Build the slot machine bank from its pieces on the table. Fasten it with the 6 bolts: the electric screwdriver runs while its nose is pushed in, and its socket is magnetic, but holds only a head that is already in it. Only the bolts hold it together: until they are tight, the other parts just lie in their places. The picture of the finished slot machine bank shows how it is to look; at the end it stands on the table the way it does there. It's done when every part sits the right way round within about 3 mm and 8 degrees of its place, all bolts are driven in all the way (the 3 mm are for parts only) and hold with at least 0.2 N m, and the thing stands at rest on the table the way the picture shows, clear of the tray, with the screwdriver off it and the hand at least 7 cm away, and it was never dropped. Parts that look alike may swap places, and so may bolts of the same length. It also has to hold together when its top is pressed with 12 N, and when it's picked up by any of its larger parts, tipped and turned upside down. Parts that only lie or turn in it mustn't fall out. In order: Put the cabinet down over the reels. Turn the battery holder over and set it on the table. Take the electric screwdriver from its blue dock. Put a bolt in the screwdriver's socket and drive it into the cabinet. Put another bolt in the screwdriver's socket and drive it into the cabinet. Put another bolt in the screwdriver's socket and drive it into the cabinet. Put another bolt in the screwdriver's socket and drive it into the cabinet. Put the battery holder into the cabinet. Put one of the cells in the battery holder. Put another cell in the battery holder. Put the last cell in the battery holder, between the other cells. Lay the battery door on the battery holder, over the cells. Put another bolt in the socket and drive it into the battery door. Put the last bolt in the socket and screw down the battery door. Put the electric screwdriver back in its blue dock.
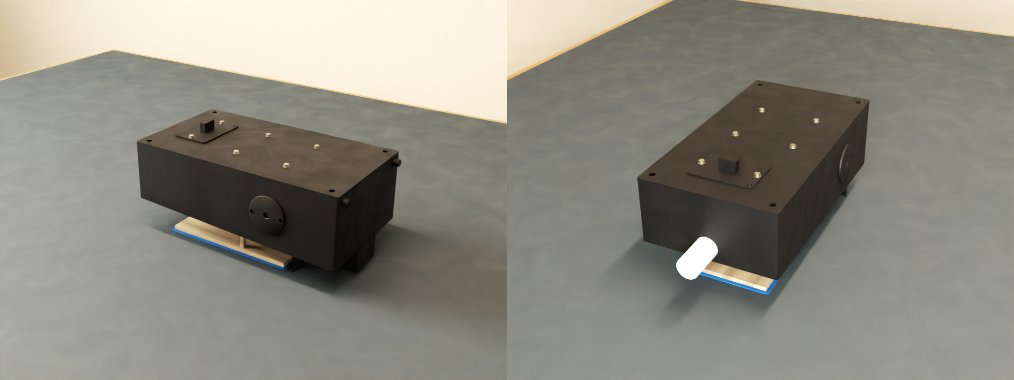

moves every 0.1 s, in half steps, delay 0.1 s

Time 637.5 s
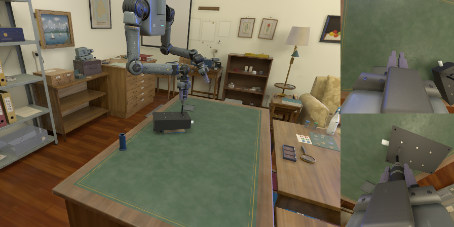C523 R532626617501600497420499441037e446566592 L587613692545587480461499408010e494552756

R499480498
R499470498
R496462491497498499500
R486464473497492497500
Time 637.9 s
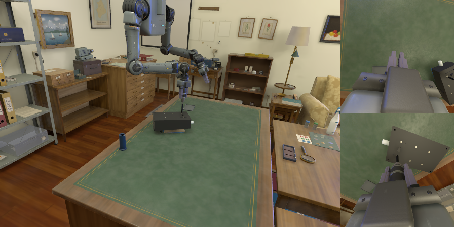C523 R532622617502600496420499441037e446566589 L587613692545587480461499408010e494552756

R471472454491486495500
R456482434486482493500
R449488422485478491500
R447490418485476491500
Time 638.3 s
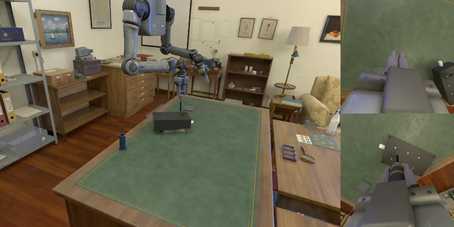C523 R525616607506599490426498433037e440564576 L587613692545587480461499408010e494552756

R446490419484476494500
R444490422484478494500
R441492423487478495500
R439494424488476498500
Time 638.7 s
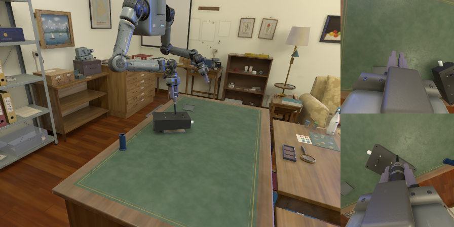C523 R513614590515597480439493421037e424556561 L587613692545587480461499408010e494552756

R438494427489476500500
R437494429491476499500
R436496432491476499500e389462576
R432498433492478501500e404464600
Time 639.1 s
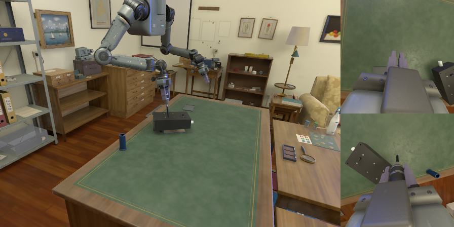C523 R499613573520595476455488412037e401547566 L587613692545587480461499408010e494552756

R431496432493478505500
R426498438495478509500e459484642
R423502444498478510500e485492607
R422502444500478511500
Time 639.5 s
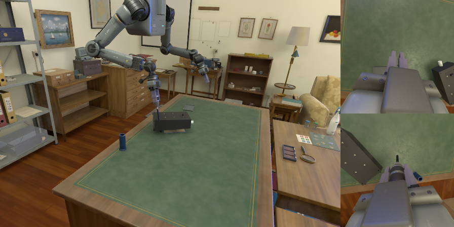C523 R483613560522595476471483406037e385542594 L587613692545587480461499408010e494552756

R420504450503478512500e500500515
R417506455506478513500
R524496511498508496500
hold
